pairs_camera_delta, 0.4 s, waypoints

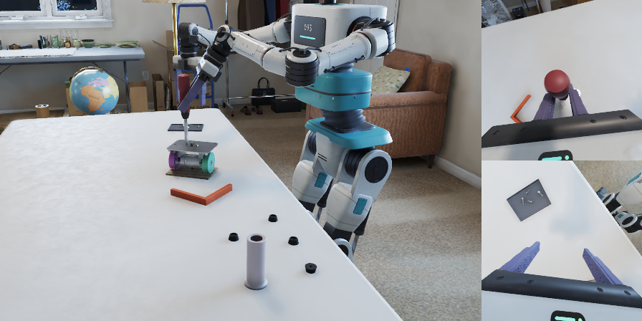R -195 -236 1813, 0 94 34, 80 20 -57, 112. L -185 -172 1480, -56 80 21, -14 -34 93, 30. Base. Camera 572, 0 -94 -34

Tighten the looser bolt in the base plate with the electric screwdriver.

R: position x=+0 y=+0 z=+0 | L: position x=+12 y=-15 z=-10 rotation rx=-0.2 ry=+0.1 rz=+0.0 grip=-10 | base forward=+0 left=+0 turn_left=+0.0
